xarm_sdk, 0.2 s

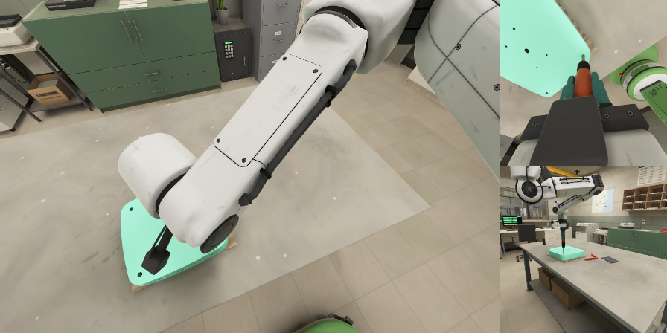R 641 227 975, 0 -1 -100, -49 -87 1, 30. Base. Head -20 56. Camera 509 171 1369, 52 -19 -83, -34 -94 0
arm.set_servo_cartesian([641.0, 226.6, 974.8, 179.5, -0.1, -29.5])
arm.set_gripper_position(274)
base.move(0.0, 0.0, 0.0)
head.move(-19.9, 56.1)

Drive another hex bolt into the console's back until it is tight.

arm.set_servo_cartesian([640.7, 227.0, 975.8, 179.6, 0.4, -29.5])
arm.set_gripper_position(11)
